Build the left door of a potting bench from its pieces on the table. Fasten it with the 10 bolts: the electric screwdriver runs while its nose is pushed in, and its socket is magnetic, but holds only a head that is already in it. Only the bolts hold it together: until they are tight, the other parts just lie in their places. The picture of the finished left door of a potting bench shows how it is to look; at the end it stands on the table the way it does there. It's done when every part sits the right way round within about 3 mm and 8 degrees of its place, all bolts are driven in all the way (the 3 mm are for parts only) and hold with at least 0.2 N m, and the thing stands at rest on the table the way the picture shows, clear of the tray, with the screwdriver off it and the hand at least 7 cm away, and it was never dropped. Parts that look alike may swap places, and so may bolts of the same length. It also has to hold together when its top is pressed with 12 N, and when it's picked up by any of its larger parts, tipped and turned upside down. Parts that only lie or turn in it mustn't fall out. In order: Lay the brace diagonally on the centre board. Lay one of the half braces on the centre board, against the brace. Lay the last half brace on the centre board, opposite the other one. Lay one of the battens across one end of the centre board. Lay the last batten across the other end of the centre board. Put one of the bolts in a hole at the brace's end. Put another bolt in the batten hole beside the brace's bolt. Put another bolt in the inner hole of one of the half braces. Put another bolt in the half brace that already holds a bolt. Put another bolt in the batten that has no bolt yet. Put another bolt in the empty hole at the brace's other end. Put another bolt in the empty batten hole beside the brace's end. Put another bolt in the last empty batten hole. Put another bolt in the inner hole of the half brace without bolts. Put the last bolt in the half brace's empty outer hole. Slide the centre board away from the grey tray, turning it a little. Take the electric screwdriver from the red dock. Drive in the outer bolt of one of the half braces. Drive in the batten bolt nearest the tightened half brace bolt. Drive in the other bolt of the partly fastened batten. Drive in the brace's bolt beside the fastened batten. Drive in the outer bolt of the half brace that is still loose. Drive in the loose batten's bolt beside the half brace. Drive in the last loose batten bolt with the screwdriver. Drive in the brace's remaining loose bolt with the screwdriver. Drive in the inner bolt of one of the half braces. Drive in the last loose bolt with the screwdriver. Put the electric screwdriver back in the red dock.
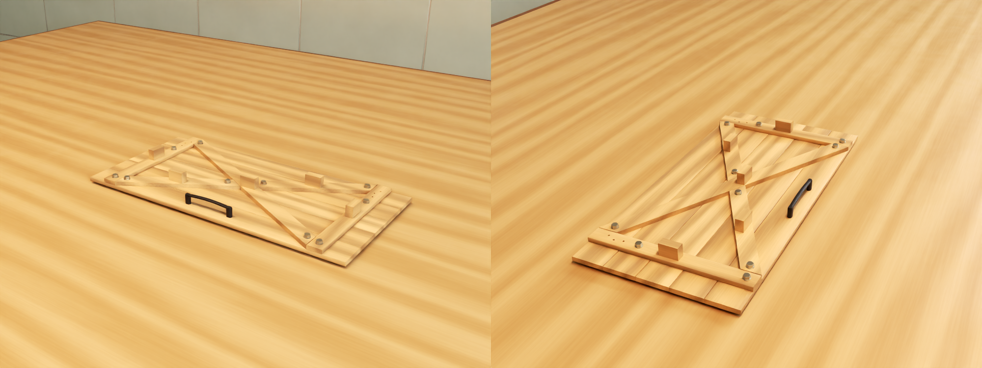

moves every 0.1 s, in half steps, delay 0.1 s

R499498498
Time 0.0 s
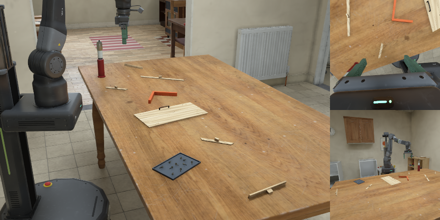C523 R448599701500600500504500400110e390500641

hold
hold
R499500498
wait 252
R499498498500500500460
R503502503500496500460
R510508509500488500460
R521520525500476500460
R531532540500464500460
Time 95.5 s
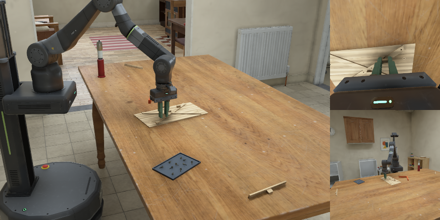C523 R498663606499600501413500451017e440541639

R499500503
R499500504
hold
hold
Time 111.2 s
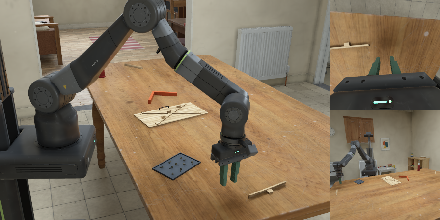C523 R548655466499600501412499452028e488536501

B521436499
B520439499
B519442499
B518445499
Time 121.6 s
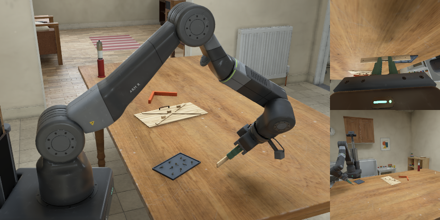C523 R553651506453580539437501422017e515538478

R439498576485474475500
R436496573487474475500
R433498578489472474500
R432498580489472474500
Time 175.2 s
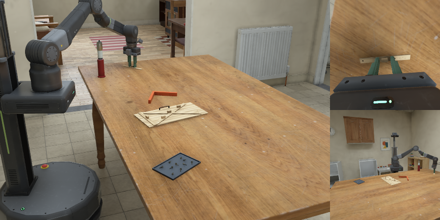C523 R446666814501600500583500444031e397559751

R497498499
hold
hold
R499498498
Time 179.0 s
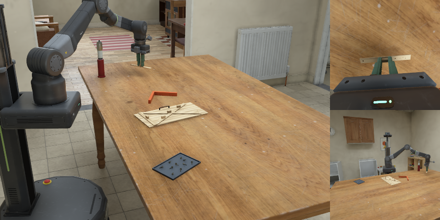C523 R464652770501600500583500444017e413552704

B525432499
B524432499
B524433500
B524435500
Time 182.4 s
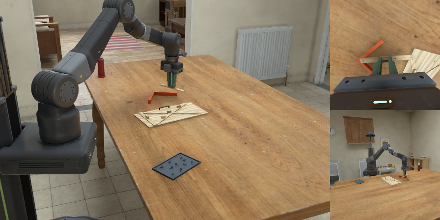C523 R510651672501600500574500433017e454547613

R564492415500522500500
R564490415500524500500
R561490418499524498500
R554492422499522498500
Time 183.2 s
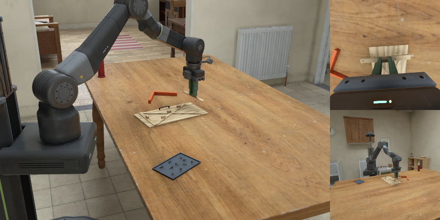C523 R534651640502600500551499414017e468542598

R500530494
R497520497
R499508498
hold
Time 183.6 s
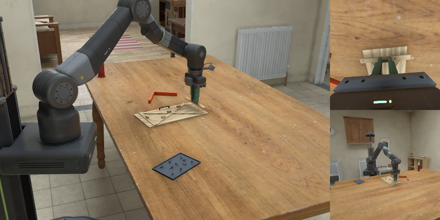C523 R535658638501600500549499413017e470545598

hold
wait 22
R497500497
R494504496
R492506494
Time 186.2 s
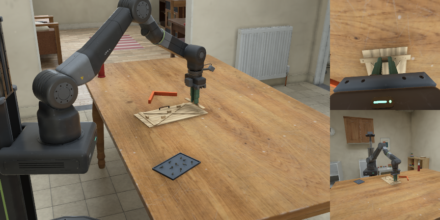C523 R535658638502600500549499413017e471545598

R492508494
R497508497500502500500
R499510498
R499510498
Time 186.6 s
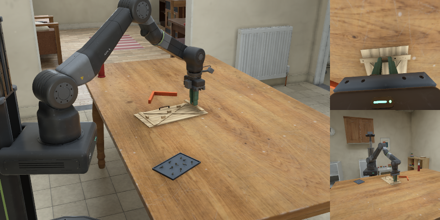C523 R534661638501600500549499413017e471546599

R499508498
R499506496
R497504497
R497502497
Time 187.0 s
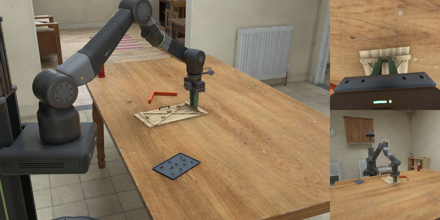C523 R534663637501600500549499413017e471547599

R497500499
R497500497
R495500498
R497500497
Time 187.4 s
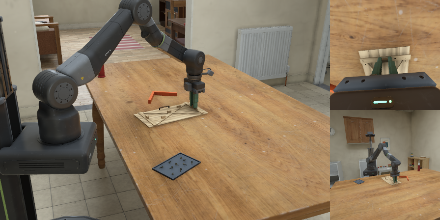C523 R534663637502600500549499413017e471547599

R497500499
hold
hold
R497500499
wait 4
R497500499
R497502499
hold
hold
R497504497
hold
R497498499
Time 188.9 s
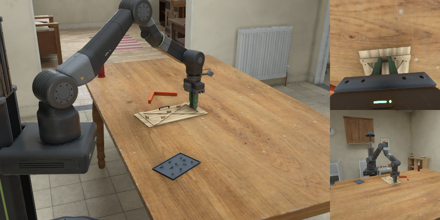C523 R534664637502600500549499413017e471547599

hold
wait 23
R497498499500500500515
R497498499500500500511
hold
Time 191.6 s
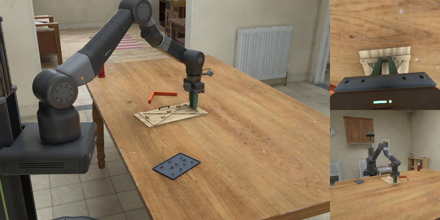C523 R534664637502600499549499413017e471547600

hold
hold
R499492498
R499482498
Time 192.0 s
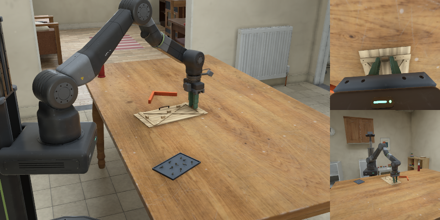C523 R534664637501600499549499413028e471547600

R499468498
R499458498
R497458499
R497468499
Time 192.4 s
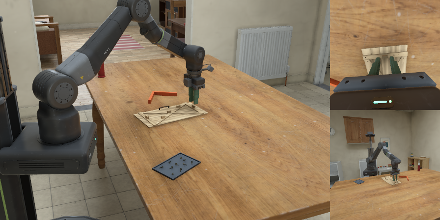C523 R534657637502600500549499413028e470544598

R496482499
R497492499
hold
hold
hold
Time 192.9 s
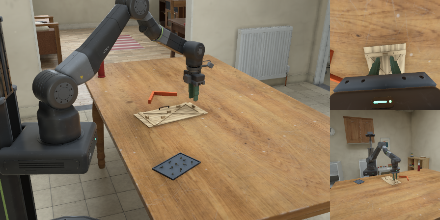C523 R533654637501600499549499413028e469542597

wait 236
R497498492500502500483
R496498482500504500500
R493496462500510500500
R488496439502518499500
R482496415500526500500
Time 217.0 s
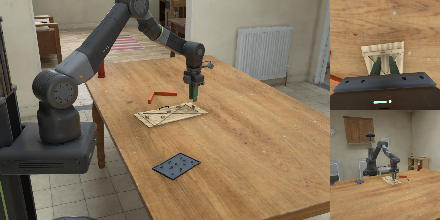C523 R533654634501600499545499411012e469540595

R477498402500530500500
R477500394500532500500
R475500390500534500500
R475500390500534500500
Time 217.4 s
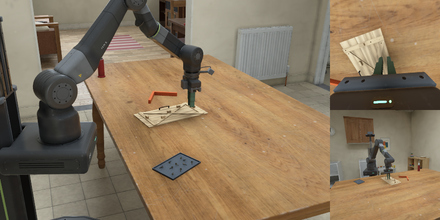C523 R529654614501600500526499403011e468531585

R476500392500534500500
R477502394500534500500
R477500396500534500500
R479498395498534501500
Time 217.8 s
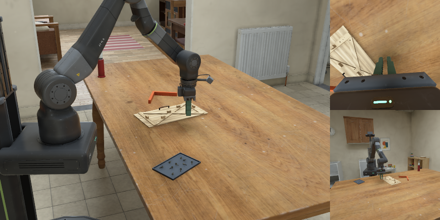C523 R524654591501600500500500400011e467524574

R479496395498534501500
R477496396500534500500
R477498396500534500500
R481498395500534500500
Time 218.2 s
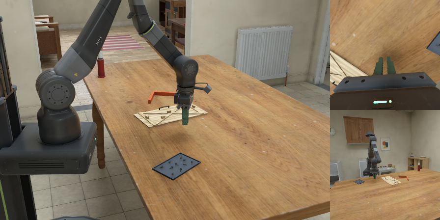C523 R520654568501600500475500403011e467519563

R482500390500534500500
R478500387498534501500
R476502388498534501500
R477502394498534501500
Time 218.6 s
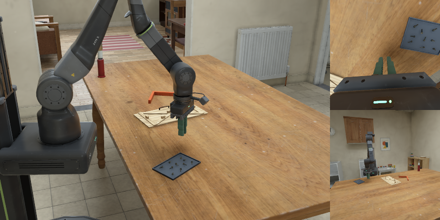C523 R516655545501600500451500413011e468517550

R473504397500534500500
R474508405499530498500
R478512417497524499500
R485518437498518501500
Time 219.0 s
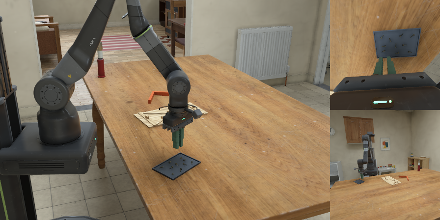C523 R511656523501600501431501427011e468516537

R491524461498512501500
R494524481
R496518493
R497510499500500500500
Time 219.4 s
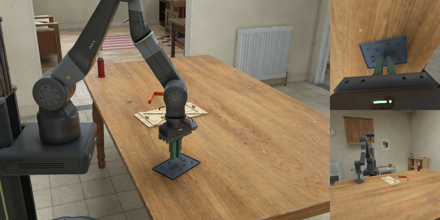C523 R509661513500600500425500434011e472519532

hold
hold
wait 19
R498502501
R499508503500502500500
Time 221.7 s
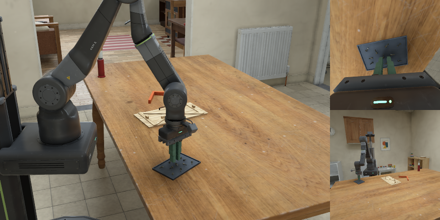C523 R509662513500600500425500434011e473520531

R500512506
R501516508500502500500
R500516506
R499512503
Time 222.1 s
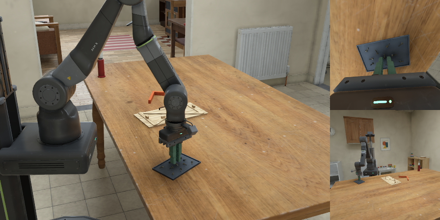C523 R509665514500600500424500435011e475521532

R498508501
R497506499
R497506499
hold
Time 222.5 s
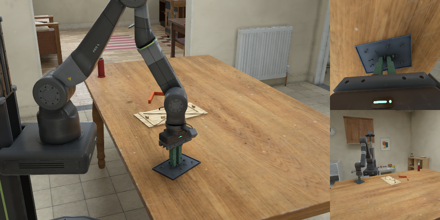C523 R509667514500600500424500435011e477523532

R496504501499502498500
R496504501499502498489
R496504499500500500500
hold
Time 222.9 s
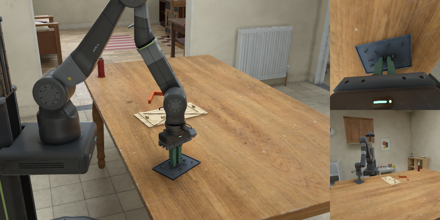C523 R509667514501600500423500436011e477523532

hold
hold
hold
hold
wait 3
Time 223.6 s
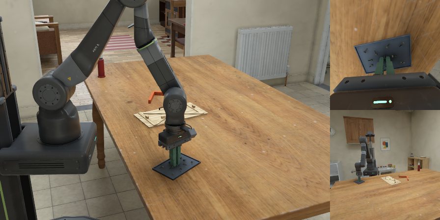C523 R509667514501600500423500436006e477523532

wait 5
R499498503
R499490503
R498476505500498500500
R494464508497494499500
R490462520492482496500
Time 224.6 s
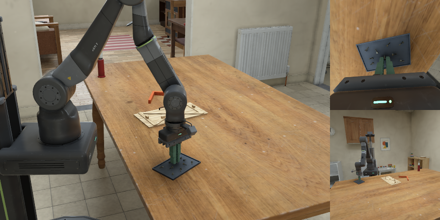C523 R509664515501600499424500435006e475521533

R488468534490472495500
R484482548485462494500
R481492557481452494500
R480498564479448494500
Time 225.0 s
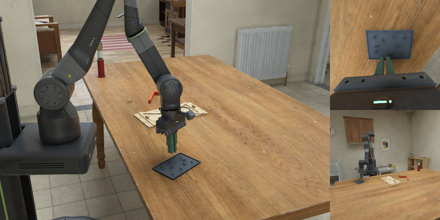C523 R506658523505599491441496419006e468516539

R480496564479448494500
R479494562478448497500
R479494562477448500500
R481496561475448500500
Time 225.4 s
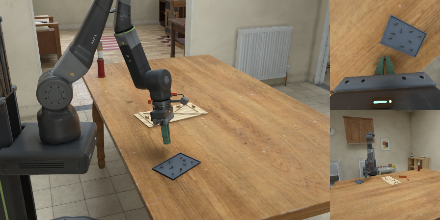C523 R502658535513597479471484406006e464515551

R481498561473448503500
R481498563474448505500
R483496567472450505500
R480494566469452508500
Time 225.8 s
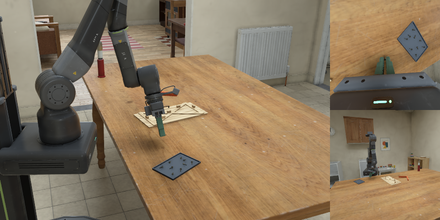C523 R497657551523591466513462408006e461516563

R480494564467454509500
R480496560468454511500
R478496560468456511500
R476494561467458514500
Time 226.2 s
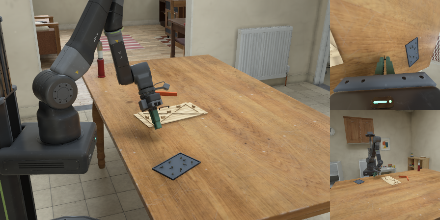C523 R493656564531583454545445430006e455519579

R479492562463458517500
R479492562462458517500
R479490562462460517500
R479492562462464519500
